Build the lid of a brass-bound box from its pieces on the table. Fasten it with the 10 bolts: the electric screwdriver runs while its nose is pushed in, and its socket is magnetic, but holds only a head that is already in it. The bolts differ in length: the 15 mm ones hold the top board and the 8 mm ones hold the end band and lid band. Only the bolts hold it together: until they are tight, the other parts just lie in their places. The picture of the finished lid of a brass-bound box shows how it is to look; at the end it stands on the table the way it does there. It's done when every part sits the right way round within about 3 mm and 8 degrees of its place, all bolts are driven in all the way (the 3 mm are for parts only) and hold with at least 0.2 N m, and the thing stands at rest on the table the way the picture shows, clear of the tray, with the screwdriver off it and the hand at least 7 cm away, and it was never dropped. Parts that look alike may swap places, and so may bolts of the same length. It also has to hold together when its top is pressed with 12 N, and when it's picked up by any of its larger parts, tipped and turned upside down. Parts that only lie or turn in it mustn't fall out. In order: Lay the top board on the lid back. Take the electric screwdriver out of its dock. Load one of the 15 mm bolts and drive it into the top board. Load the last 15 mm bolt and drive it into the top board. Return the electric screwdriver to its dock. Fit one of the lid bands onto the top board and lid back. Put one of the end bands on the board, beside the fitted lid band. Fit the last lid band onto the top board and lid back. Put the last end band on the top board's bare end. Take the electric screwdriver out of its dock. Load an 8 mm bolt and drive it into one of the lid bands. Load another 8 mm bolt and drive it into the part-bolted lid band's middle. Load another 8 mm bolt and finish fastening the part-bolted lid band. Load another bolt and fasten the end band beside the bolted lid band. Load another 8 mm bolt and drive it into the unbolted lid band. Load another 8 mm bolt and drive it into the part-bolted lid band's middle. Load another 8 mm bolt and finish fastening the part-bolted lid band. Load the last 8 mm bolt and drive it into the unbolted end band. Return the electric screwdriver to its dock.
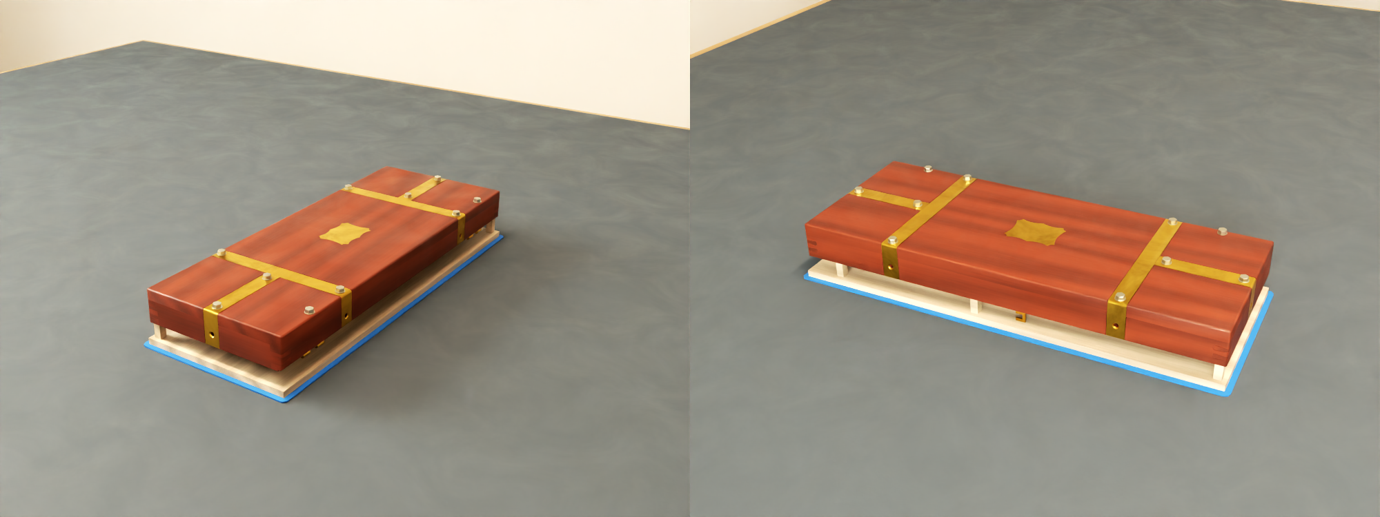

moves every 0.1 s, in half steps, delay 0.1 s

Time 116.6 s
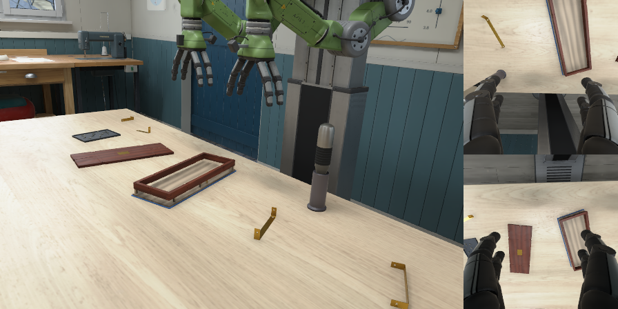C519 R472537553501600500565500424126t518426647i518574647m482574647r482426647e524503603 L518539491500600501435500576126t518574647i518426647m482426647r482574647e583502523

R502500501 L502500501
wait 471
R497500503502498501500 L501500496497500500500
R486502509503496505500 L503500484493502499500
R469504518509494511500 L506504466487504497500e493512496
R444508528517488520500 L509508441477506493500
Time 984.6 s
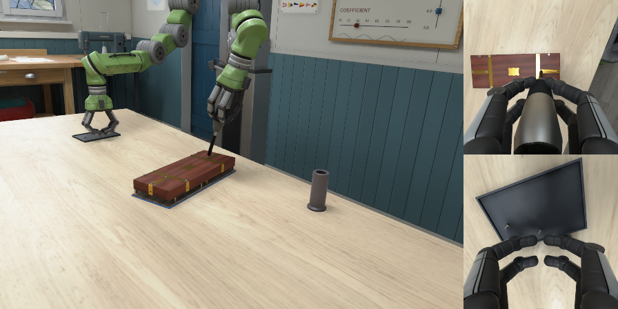C519 R386597587503600497585499553008t518488630i518512630m482512630r482488630e420527658 L498559513473596508554509584011t519513645i518486645m482488644r482512644e513510584

Li508526486m508522489r508476486
Li508526486m508522489r508476487
Li508526486m508522489r508476487
Li508526486m508522489r508476486
Li508526486m508522489r508476486
Li508526486m508522489r508476486
Li508526486m508522489r508476487
Li508526486m508522489r508476487
Li508526486m508522489r508476486
Li508526486m508522489r508476486
Li508526486m508522489r508476486
Li508526486m508522489r508476487
Li508526486m508522489r508476487
Li508526487m508522489r508476487
Li508526486m508522489r508476486
Li508526486m508522489r508476486
Li508526486m508522489r508476487
Li508526486m508522489r508476487
Li508526486m508522489r508476487
Li508526487m508522489r508476487
Li508526487m508522489r508476487
Li508526486m508522489r508476487
Li508526486m508522489r508476487
Li508526486m508522489r508476487
Li508526486m508522489r508476487
Li508526486m508522489r508476487
Li508526486m508522489r508476487
Li508526486m508522489r508476487
Li508526486m508522489r508476487
Li508526486m508522489r508476487
Li508526486m508522489r508476487
L500496506i508526486m508522489r508476487
L502498507i508526486m508522489r508476487
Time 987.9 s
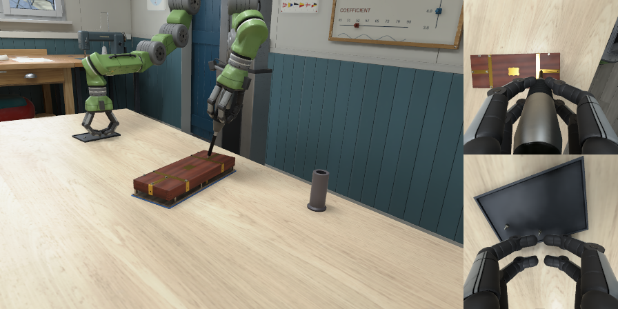C519 R386597587503600497585499553008t518488630i518512630m482512630r482488630e420527658 L498559513473596508554509584011t519513645i518486645m482488644r482512644e513510584

Li508526486m508522489r508476487
L502498504i508526486m508522489r508476487
L500500503i508526486m508522489r508476487
L500500503i508526486m508522489r508476487
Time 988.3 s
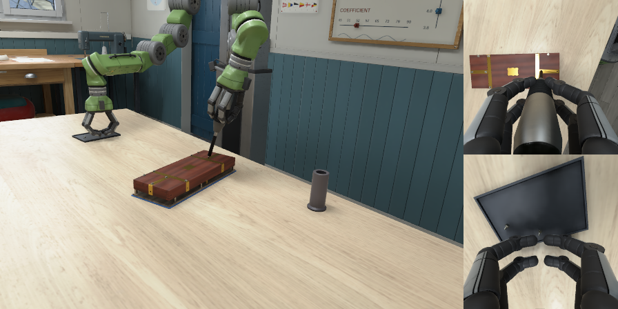C519 R386597587503600497585499553008t518488630i518512630m482512630r482488630e420527658 L498559513473596508554509584011t519513645i518486645m482488644r482512644e513511585

L502498501i508526486m508522489r508476487
L503496503i508526486m508522489r508476487
L505496504i508526487m508522489r508476487
Li508526487m508522489r508476487
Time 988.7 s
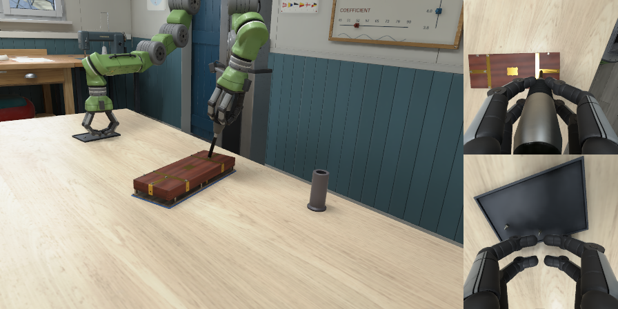C519 R386597587503600497585499553008t518488630i518512630m482512630r482488630e420527658 L498560513473596508554509584011t519513645i518486645m482488644r482512644e513511585

L492494506497500492500i508526487m508522489r508476487
L479492509494500482500i508526487m508522489r508476487
L470490514493500475500i508526487m508522489r508476487
L468488515491500474500i508526486m508522489r508476486
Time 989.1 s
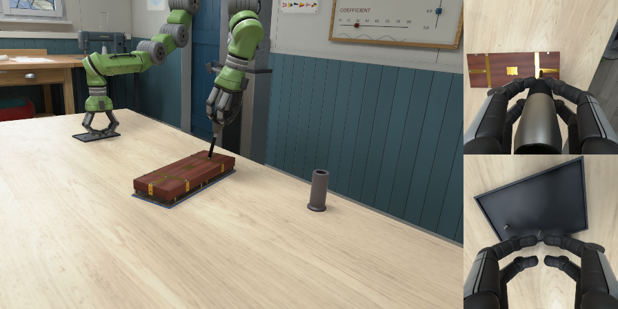C519 R386597587503600497585499553008t518488630i518512630m482512630r482488630e420527658 L497560514478597506554507584011t519513645i518486645m482488644r482512644e511512586

L470492516491500477500i508526486m508522489r508476486
L475494513493500481500i508526487m508522489r508476487
L485494508496500489500i508526487m508522489r508476487
Li508526487m508522489r508476487
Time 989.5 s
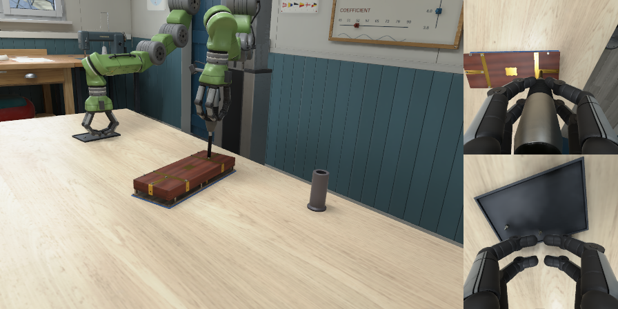C519 R386597587503600497585499553008t518488630i518512630m482512630r482488630e420527658 L491559516496600500555502583011t519513645i518486645m482488644r482512644e505514590

Li508526486m508522489r508476486
L500496503500500500500i508526486m508522489r508476486
Li508526487m508522489r508476487
Li508526487m508522489r508476487
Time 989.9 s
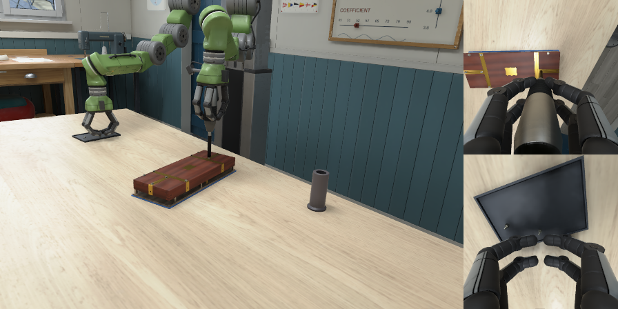C519 R386597587503600497585499553008t518488630i518512630m482512630r482488630e420527658 L491559516498600500555502584011t519513645i518486645m482488644r482512644e504514591

Li508526487m508522489r508476487
Li508526486m508522489r508476486
Li508526486m508522489r508476486
Li508526487m508522489r508476487
Li508526487m508522489r508476487
Li508526487m508522489r508476487
Li508526486m508522488r508476486
Li508526486m508522488r508476486
Li508526487m508522489r508476487
Li508526487m508522489r508476487
Li508526486m508522489r508476486
Li508526486m508522489r508476486
Li508526486m508522489r508476486
Li508526487m508522489r508476487
Li508526487m508522489r508476487
Li508526486m508522489r508476486
Li508526486m508522489r508476486
Li508526486m508522489r508476486
Li508526487m508522489r508476487
Li508526487m508522489r508476487
Li508526486m508522489r508476486
Li508526486m508522489r508476486
Li508526486m508522489r508476486
Li508526487m508522489r508476487
Li508526487m508522489r508476487
Li508526486m508522489r508476486
Li508526486m508522489r508476486
L497500503i508526486m508522489r508476486
L497504503i508526487m508522489r508476487
L499506504i508526486m508522489r508476487
